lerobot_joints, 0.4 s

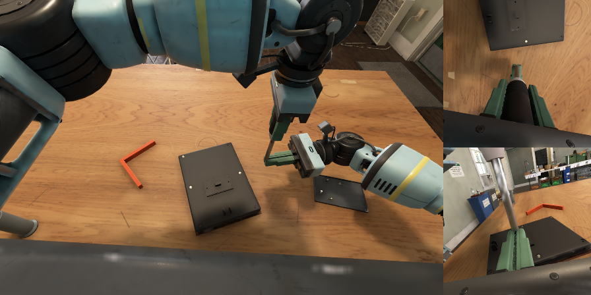R joints 72 48 -70 89 -26 61 -103, 454 -109 131, -18 98 -8, 98 18 0, 2. L joints 127 -3 -90 80 -79 91 -7, 452 -97 262, 0 0 -100, 100 0 0, 31. Torso joints 418. Base. Head 3 54. Camera 181 4 556, 59 3 -81, 5 -100 0
{"right_j1.pos": 72.3, "right_j2.pos": 47.7, "right_j3.pos": -69.7, "right_j4.pos": 88.9, "right_j5.pos": -25.7, "right_j6.pos": 60.6, "right_j7.pos": -102.6, "right_grip.pos": 1, "left_j1.pos": 126.9, "left_j2.pos": -3.2, "left_j3.pos": -90.0, "left_j4.pos": 79.8, "left_j5.pos": -78.7, "left_j6.pos": 91.5, "left_j7.pos": -6.9, "left_grip.pos": 28, "t1.pos": 418.2, "forward.pos": 0.0, "left.pos": 0.0, "turn_left.pos": 0.0, "pan.pos": 2.9, "tilt.pos": 53.9}

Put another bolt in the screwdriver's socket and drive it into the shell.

{"right_j1.pos": 72.3, "right_j2.pos": 47.7, "right_j3.pos": -69.7, "right_j4.pos": 88.9, "right_j5.pos": -25.7, "right_j6.pos": 60.6, "right_j7.pos": -102.7, "right_grip.pos": 14, "left_j1.pos": 127.0, "left_j2.pos": -3.2, "left_j3.pos": -90.0, "left_j4.pos": 79.7, "left_j5.pos": -78.6, "left_j6.pos": 91.6, "left_j7.pos": -7.0, "left_grip.pos": 1, "t1.pos": 418.3, "forward.pos": 0.1, "left.pos": -0.1, "turn_left.pos": 0.0, "pan.pos": 2.9, "tilt.pos": 53.9}
